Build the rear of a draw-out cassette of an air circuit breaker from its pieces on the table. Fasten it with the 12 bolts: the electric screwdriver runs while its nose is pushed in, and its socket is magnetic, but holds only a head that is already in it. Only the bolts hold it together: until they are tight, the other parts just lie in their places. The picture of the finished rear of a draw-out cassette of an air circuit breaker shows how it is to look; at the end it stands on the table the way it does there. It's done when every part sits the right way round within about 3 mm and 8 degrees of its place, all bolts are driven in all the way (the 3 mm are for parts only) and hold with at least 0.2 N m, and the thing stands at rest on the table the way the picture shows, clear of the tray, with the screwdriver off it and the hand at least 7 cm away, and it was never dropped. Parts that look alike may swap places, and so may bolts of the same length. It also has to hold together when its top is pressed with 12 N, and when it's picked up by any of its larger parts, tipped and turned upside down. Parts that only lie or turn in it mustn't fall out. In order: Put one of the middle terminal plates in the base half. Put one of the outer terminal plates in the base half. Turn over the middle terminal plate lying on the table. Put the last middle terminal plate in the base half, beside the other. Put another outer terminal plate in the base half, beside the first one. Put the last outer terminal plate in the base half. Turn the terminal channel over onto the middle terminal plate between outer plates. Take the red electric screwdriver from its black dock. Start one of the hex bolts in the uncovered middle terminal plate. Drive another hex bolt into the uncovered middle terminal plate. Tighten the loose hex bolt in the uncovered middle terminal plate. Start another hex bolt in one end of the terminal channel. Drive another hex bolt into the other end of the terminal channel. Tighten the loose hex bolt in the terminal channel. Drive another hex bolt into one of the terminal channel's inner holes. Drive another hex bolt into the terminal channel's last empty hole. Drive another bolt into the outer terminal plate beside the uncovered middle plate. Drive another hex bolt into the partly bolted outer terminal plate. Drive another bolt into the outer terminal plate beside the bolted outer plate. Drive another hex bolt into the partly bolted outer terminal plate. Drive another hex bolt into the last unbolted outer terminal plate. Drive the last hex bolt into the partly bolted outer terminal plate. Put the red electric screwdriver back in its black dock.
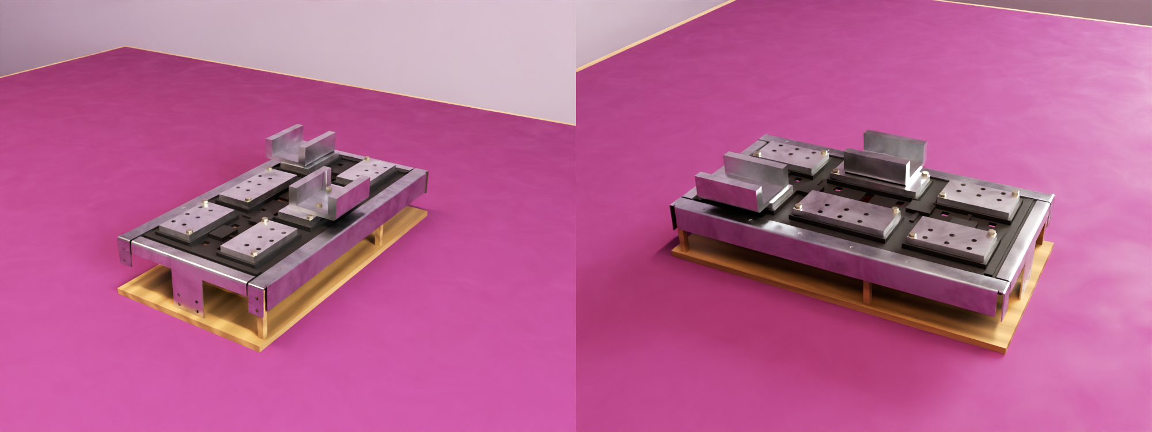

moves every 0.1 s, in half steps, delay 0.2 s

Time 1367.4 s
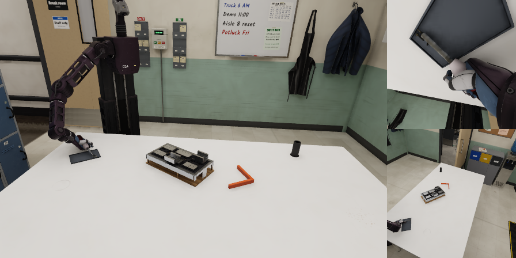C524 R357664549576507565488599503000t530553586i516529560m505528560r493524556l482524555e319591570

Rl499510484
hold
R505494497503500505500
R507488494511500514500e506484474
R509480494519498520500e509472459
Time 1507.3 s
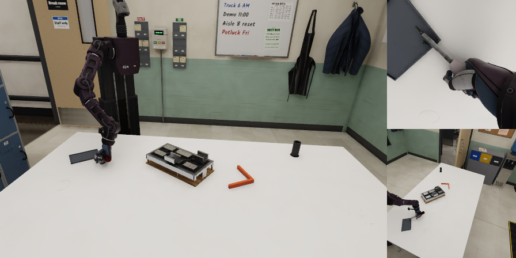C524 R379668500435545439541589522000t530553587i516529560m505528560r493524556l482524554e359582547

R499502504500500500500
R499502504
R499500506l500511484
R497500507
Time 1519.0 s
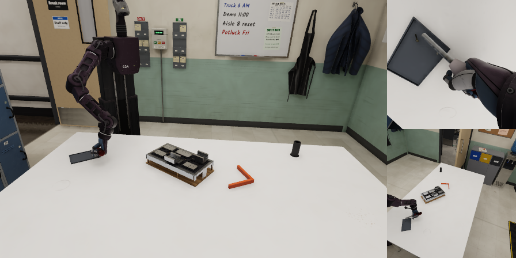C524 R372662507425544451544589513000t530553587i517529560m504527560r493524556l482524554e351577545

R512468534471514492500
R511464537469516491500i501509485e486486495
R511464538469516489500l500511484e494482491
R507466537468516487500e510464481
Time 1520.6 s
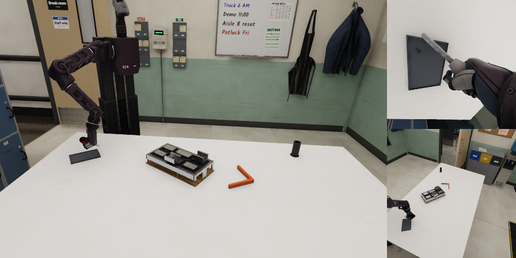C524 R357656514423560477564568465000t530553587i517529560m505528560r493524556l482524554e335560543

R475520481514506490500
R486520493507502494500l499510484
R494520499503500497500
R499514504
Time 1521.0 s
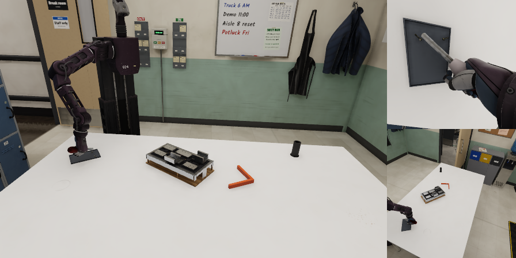C524 R349662508427568493567569472000t530553587i516529560m505528560r493524556l482524554e335562543

hold
hold
hold
hold
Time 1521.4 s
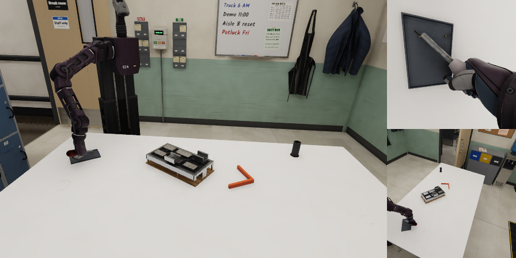C524 R348665508427569494567569473000t530553587i516529560m505527560r493524556l482524554e336565543

R500496502i501509485
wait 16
R500498502
R495506503496502501500
R491512504m499510490l500511484
R493510506496502501500
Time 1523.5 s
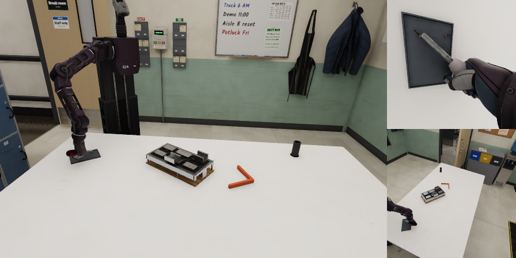C524 R348665508427568494567569473000t530553587i516529560m505528560r493524556l482524554e336565543

R499506504
R501504504
R501502504
R499502506
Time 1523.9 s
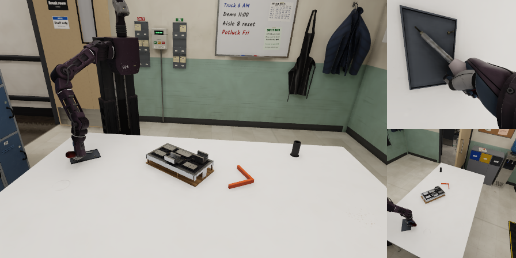C524 R347668508427568494566569471000t530553587i516529560m504527560r493524556l482524554e337566544

R502502508
R502500510
R502498510m500511490
R502498510i502509485
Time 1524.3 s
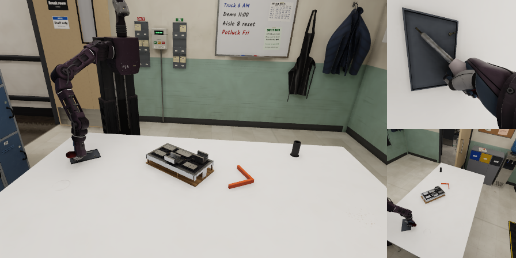C524 R347668509427568494567569472000t530553587i516529560m504527560r493524556l482525554e337566544

R500500510
R501498512l499510484
R501498512498502500500
R502498510i501509485
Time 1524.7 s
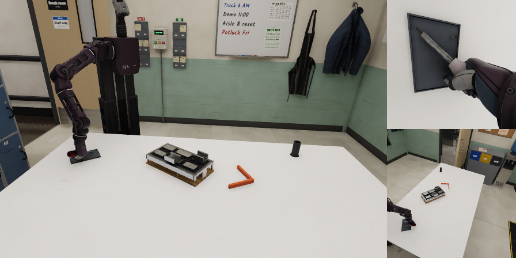C524 R347668511427568494567569472000t530553587i517529560m505527560r493524556l482525554e336566544

R503500512
hold
hold
hold
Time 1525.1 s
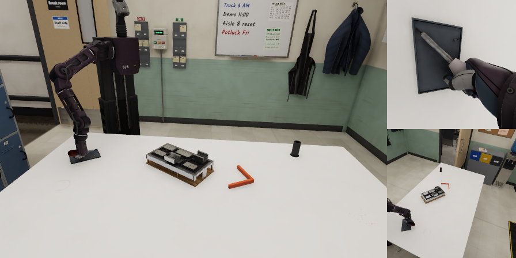C524 R347668513427568495567569471000t530553587i517529560m505527560r493524556l482524554e335566544

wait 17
Rm500511491
R500498502
R497498505496502501500
R490496511496514501500
R481496517498526500500
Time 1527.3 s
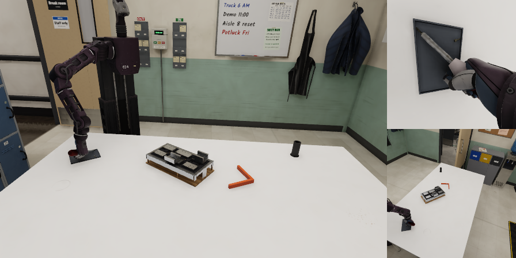C524 R347668513427568495567569471000t530553587i517529560m505528560r493524556l482524554e335566544

R476498522498532500500m499511490e492496502
R477498524498532500500l500510483
R480498527498532500500
R480498529500532500500
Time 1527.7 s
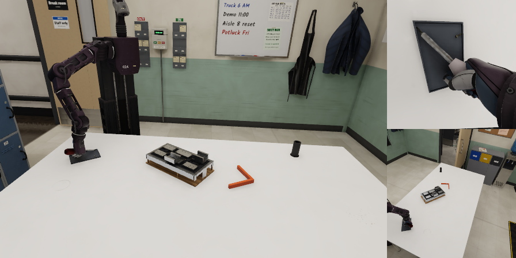C524 R343668517427568507560569460000t530553587i517529560m504528560r493524556l482524554e333565545

R480498529500532500500
R483498525498528500500
R492498516498518500500
Ri500510486
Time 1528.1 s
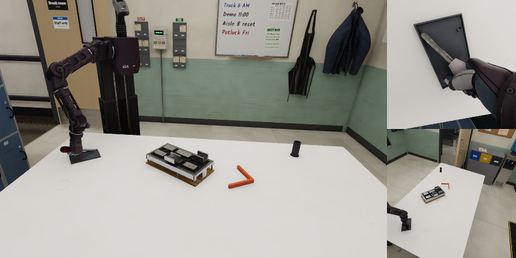C524 R339668523431568523550569447000t530553587i517529560m504527560r493524556l482524554e330564546

R500498502
Rl499510484
hold
hold
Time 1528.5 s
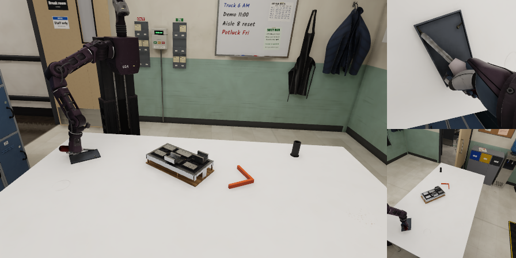C524 R338668524432568527547569445000t530553587i516529560m504528560r493524556l482524554e329564547

hold
R502498501m500511490
Ri501509485
hold
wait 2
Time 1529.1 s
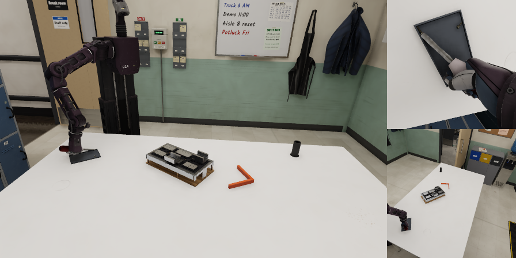C524 R338668524432568527547569445000t530553587i516529560m505528560r493524556l482524554e329564547

hold
hold
hold
hold
hold
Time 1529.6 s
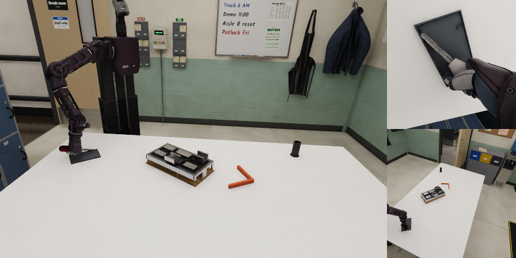C524 R338668524432568527547569445000t530553587i516529560m505528560r493524556l482524554e329564547

hold
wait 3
R497498507500508502500
R492498516502518501500
R487500522502526501500
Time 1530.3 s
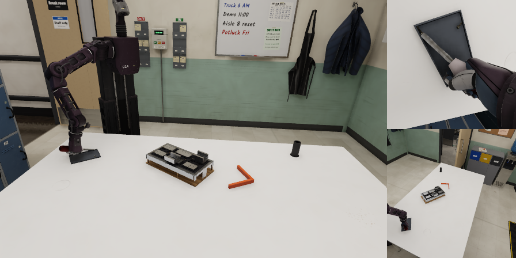C524 R338668524432568527547569445000t530553587i516529560m505528560r493524556l482524554e329564547

R487500524502528500500i502509485
R491498521502522501500l500510483
R497498515503512503500
R499498506503504503500
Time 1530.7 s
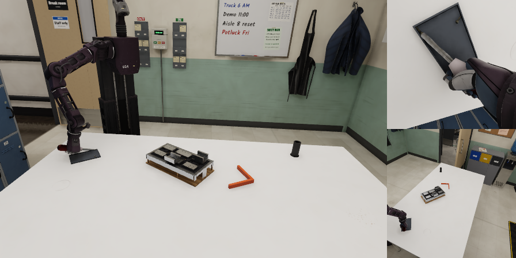C524 R336668528437567539538570440000t530553587i516529560m505528560r493524556l482524554e327564547

R499498502
R496498501505500503500i501509485
R496498501510504508500
R499498504512504507500
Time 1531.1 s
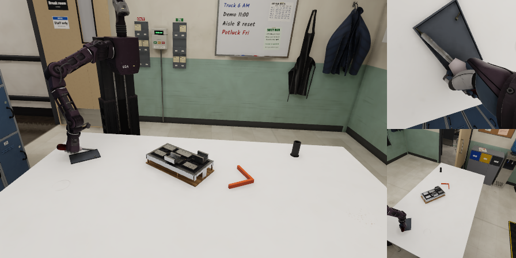C524 R335668529439565544533572439000t530553587i517529560m505528560r493524556l482524554e327564547

R501498506508502506500
R503498505505502505500
R504498507503502505500
R501498504503500505500
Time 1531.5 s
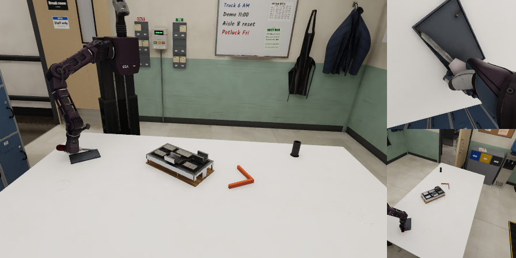C524 R335668530438560550528577443000t530553587i517529560m505527560r493524556l482524554e330566547

R498500500501500504500
R498500500503500505500
R497498503508504506500
R499498504512504507500l500510484
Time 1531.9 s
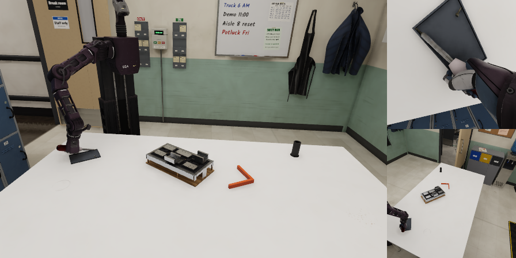C524 R335667530437557553526580445000t530553587i517529560m505527560r493524556l482524554e331567546

R499500504510502506500
R501502504507502504500
R501500506507502503500
R501498504505500503500l499510484
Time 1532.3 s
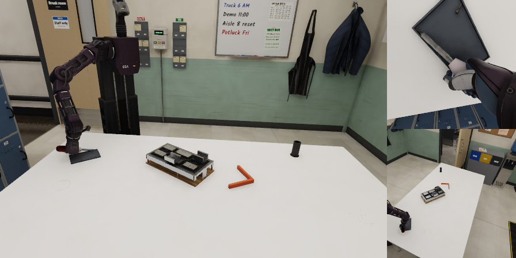C524 R335667531437551559522584451000t530553587i517529560m505527560r493524556l482524554e334569546

R499496502501498504500m500510490
R499496502501500506500
R497498503508502508500
R499500504512504507500i500510486
